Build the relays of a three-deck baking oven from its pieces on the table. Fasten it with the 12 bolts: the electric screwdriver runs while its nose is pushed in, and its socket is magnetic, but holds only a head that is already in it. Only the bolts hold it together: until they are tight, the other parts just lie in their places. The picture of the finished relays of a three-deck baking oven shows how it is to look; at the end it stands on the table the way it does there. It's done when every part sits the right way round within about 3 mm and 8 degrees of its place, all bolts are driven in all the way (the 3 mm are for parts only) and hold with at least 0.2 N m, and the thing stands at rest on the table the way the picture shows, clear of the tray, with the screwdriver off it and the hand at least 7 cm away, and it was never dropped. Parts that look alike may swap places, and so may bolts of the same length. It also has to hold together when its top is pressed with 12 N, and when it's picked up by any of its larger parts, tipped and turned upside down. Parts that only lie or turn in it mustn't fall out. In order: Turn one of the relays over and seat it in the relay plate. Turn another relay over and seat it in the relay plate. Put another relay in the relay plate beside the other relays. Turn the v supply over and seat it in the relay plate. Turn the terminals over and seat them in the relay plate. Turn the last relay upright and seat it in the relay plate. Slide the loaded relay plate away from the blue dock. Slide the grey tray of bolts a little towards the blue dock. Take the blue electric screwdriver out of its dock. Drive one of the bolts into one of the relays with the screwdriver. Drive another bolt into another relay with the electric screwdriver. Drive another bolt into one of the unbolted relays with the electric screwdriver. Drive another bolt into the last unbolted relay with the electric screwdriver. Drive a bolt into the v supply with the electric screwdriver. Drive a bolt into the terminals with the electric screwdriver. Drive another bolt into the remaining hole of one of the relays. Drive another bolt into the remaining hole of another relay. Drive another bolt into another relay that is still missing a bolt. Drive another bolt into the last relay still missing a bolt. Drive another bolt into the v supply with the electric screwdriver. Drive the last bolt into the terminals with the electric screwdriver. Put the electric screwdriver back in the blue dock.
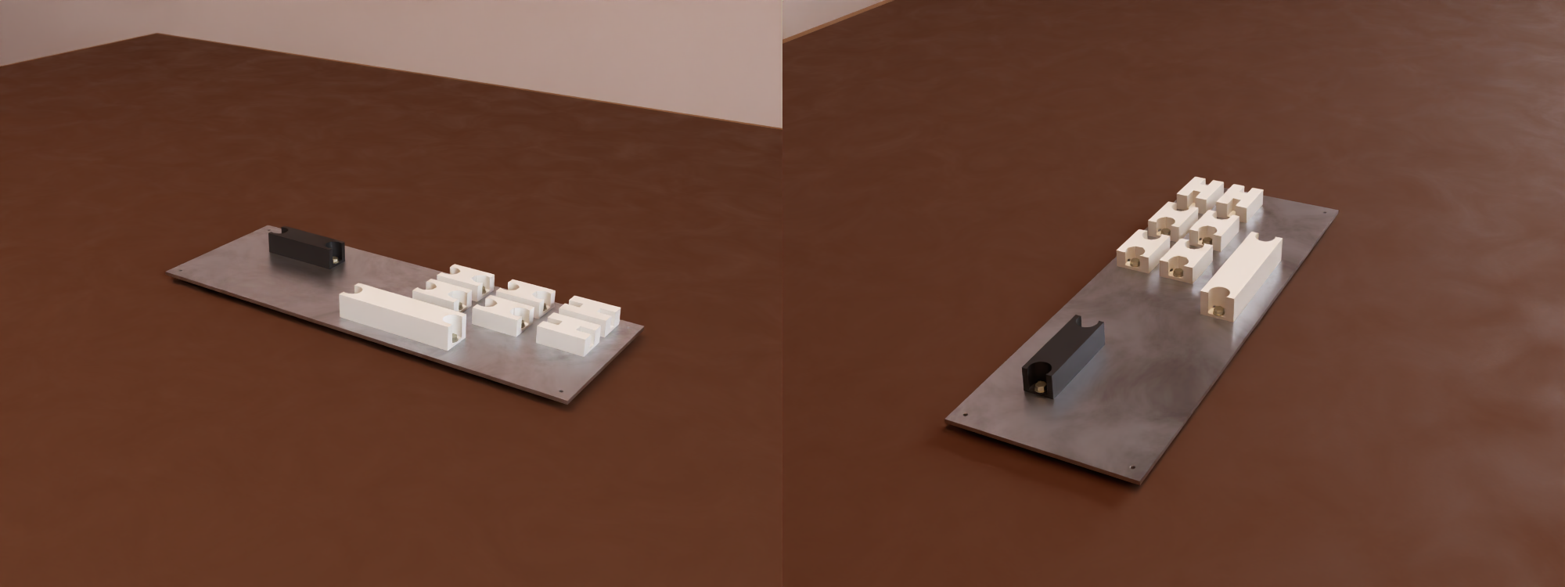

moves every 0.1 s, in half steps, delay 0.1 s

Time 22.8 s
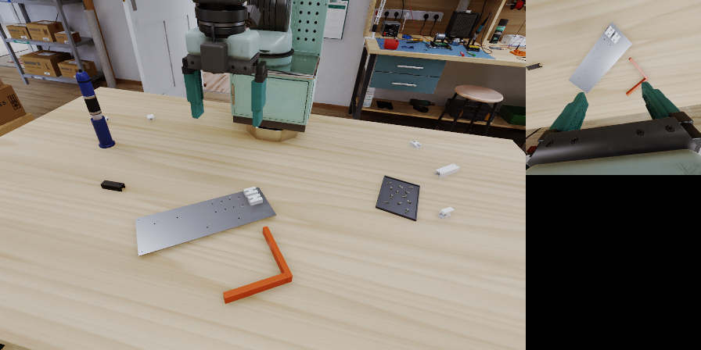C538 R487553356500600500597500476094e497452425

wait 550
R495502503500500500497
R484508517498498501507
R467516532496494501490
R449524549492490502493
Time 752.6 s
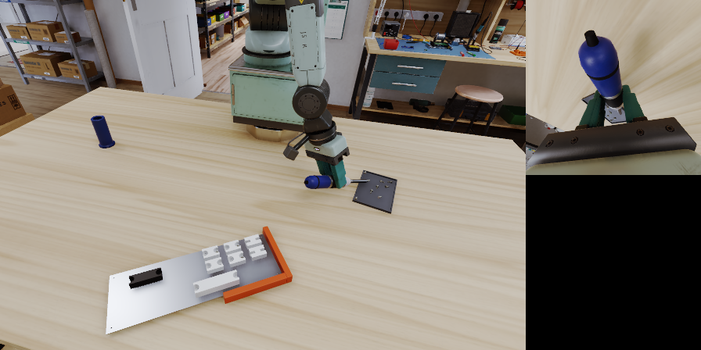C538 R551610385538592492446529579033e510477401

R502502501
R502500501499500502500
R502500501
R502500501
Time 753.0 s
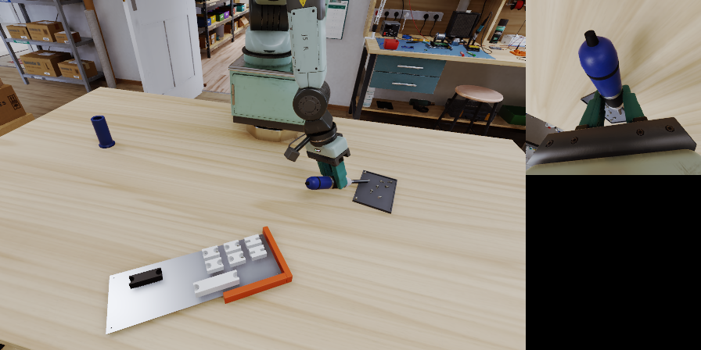C538 R551611385538592492446530579033e511478401

R502500501
R505500503
R507500504
R509500504
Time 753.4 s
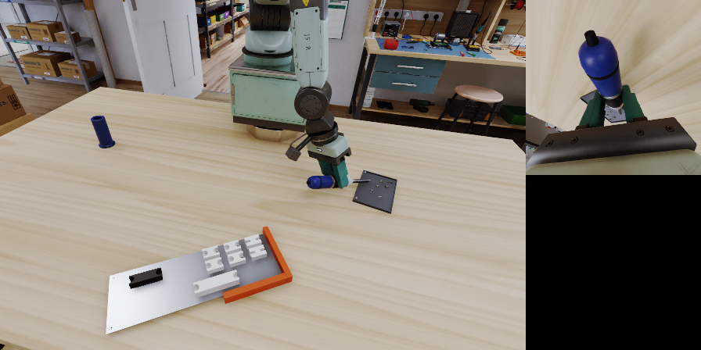C538 R552611386538592492446530579033e513477401

R509500504
R512500505
R512500505
R510500506
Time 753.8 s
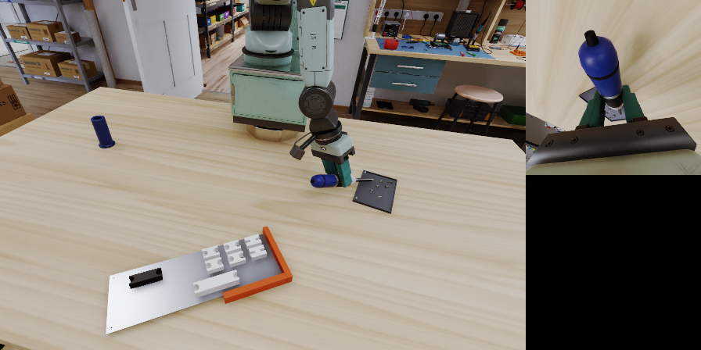C538 R555611387538592492446530579033e516477402

R510500506
R510500506
R510500506
R510500506
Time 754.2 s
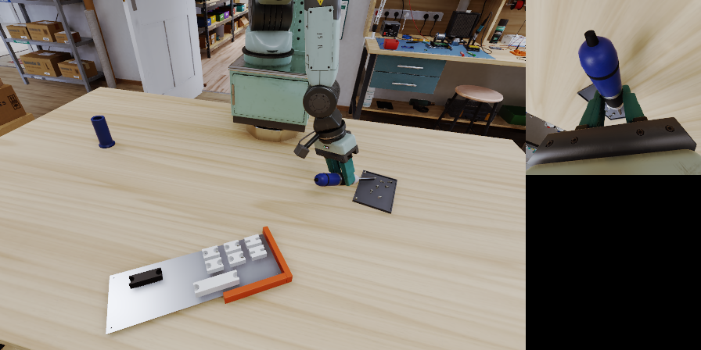C538 R557611389538592492446530579033e520477403

R511500503
R511500503
R512500505
R510500506
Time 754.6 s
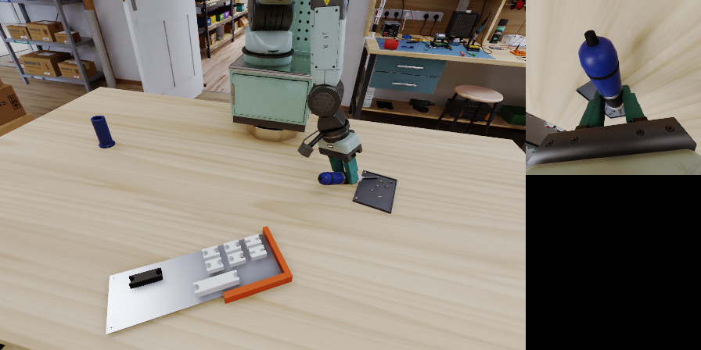C538 R560611390538592492446529579033e523477403

R510500506
R505500509499506502500
R498502517499516502500
R492500523499524502500
